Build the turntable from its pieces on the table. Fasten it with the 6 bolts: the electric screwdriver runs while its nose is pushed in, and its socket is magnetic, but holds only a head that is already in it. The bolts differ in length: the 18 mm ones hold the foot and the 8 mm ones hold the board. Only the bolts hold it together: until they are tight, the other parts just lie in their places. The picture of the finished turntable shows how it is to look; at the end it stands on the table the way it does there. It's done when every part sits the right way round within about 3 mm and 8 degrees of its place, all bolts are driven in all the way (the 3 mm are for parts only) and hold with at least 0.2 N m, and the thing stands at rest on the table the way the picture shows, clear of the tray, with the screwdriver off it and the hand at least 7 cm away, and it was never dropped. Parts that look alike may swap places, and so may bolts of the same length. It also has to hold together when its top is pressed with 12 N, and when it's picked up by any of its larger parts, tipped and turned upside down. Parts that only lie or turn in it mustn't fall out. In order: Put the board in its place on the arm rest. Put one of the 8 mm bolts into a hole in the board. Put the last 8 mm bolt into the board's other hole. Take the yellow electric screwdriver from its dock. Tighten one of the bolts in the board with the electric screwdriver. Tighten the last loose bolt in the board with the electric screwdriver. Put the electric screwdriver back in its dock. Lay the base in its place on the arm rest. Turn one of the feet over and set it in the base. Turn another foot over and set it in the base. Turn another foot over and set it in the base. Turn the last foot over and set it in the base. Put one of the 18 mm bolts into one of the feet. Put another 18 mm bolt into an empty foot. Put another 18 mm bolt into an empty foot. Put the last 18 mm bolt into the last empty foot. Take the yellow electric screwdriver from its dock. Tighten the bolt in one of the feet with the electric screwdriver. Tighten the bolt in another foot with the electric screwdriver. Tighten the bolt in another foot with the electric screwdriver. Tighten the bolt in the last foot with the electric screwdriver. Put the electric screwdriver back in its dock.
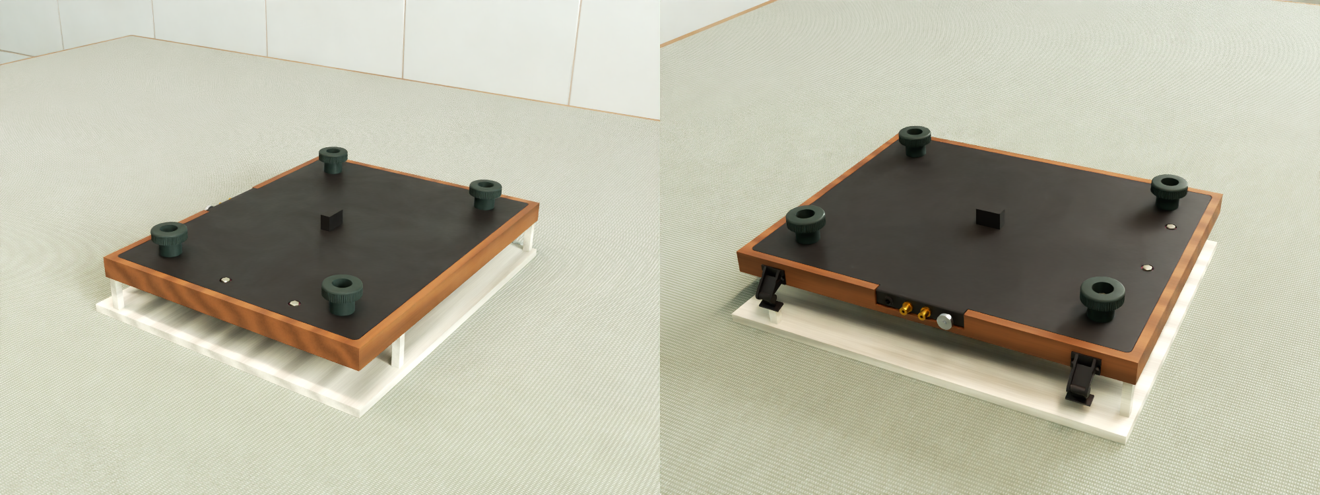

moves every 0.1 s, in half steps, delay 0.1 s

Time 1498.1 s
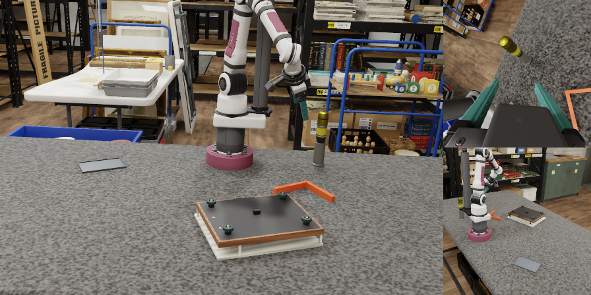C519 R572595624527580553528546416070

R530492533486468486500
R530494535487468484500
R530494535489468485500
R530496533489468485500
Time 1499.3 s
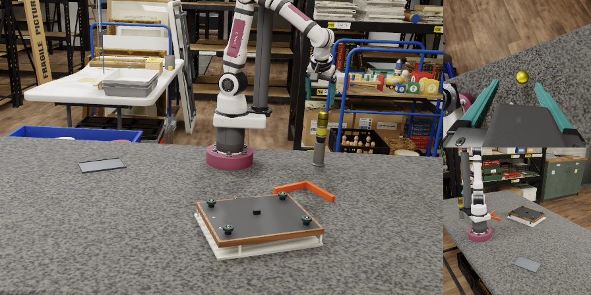C519 R591592647515588544588508453070

R526508527493474489500
R517522517496484494500
R510524508497492497500
R504512501
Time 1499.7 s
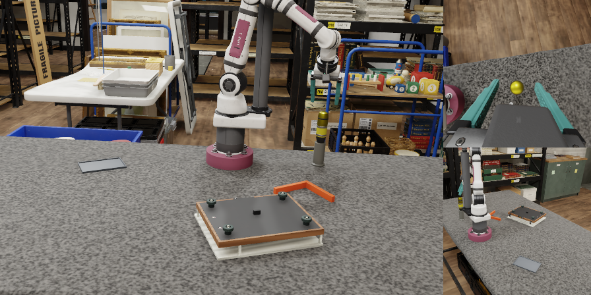C519 R595595653513590542595501469070

R502502501501500498500
R500500500
hold
hold
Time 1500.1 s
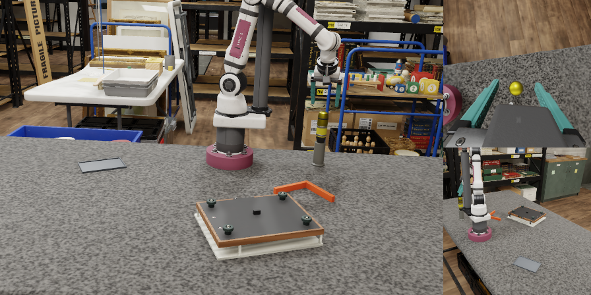C519 R595596653514590542595500469070

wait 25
R500502500
R500518500
R500536500
R500548500
R500556500
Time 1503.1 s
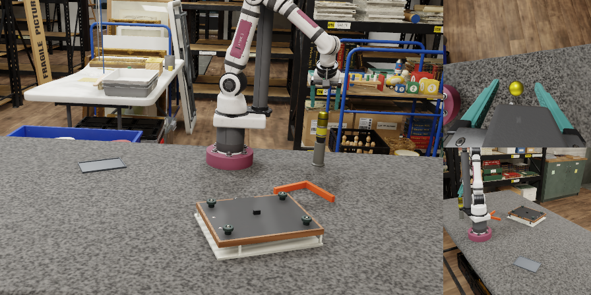C519 R595600653514589543595500469070

R500560500
R499560502
R499556502
R498550499
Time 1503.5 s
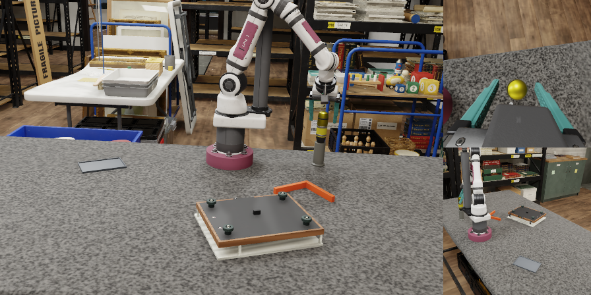C519 R596613653513589543595500470070

R501540498
R500528500
R500516500
hold
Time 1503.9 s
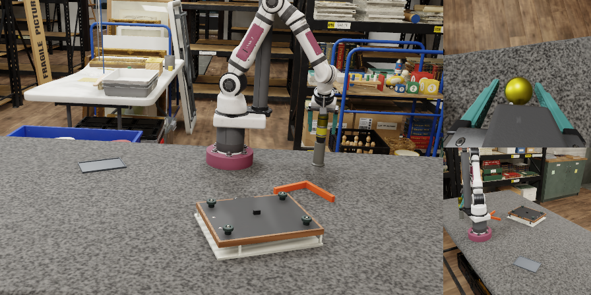C519 R595622653513589543595500470070

hold
R500498500500500500460
R500500500500500500460
R500500500500500500460
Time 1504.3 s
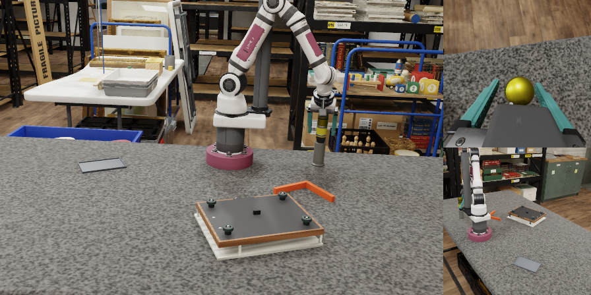C519 R595623653513589543595500470069

R500500500500500500460
R500500500500500500460
R500500500500500500464
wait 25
R500498500
R500480500
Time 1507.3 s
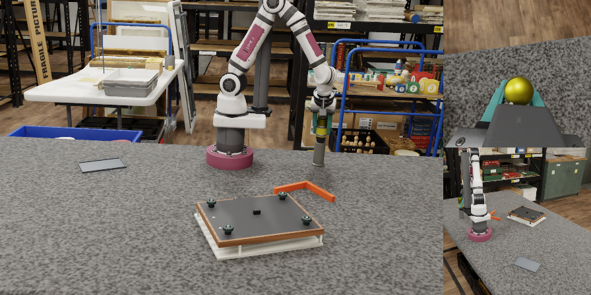C519 R596623653514589543595500470036

R500456500
R501436498
R501426498
R500422500
